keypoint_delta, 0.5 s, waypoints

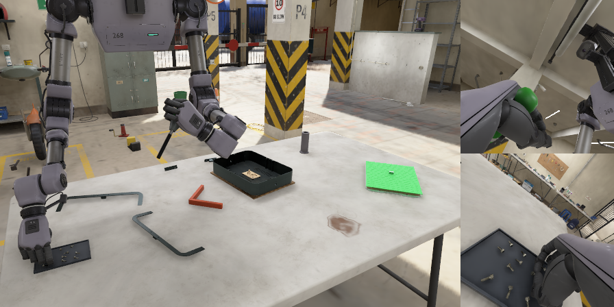R -528 641 782, 2 100 -3, 42 -4 -91, 0, tips 15 40 107, 21 51 109, 5 44 66, -12 41 58, -27 39 53. L -204 234 1023, -89 -19 41, 12 78 61, 6, tips 16 -18 127, 19 -34 116, 5 -43 77, -11 -39 75, -26 -36 72. Base. Camera 641, 0 37 93, 100 1 0

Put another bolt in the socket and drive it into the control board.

R501492500t501502499i500497497m500500500r500500500l500499501 L500499500499497496501505503t500494500i500502499m500501497r500499491l499499487
